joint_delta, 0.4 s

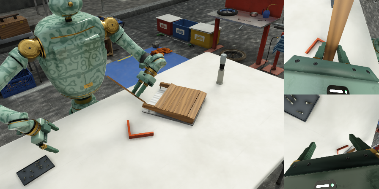R joints 41 65 -39 98 126 -93 -13, 447 -326 116, -1 52 -85, -87 42 26, 110. L joints 38 32 -20 103 120 -107 -29, 475 130 181, 0 -78 -63, -98 11 -15, 38. Torso joints 303. Base. Camera 1346 -452 893, -67 48 -57, 61 79 -6

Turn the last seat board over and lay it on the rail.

R490505493456342438280500 L510518503521488353184490 T501 B500500500
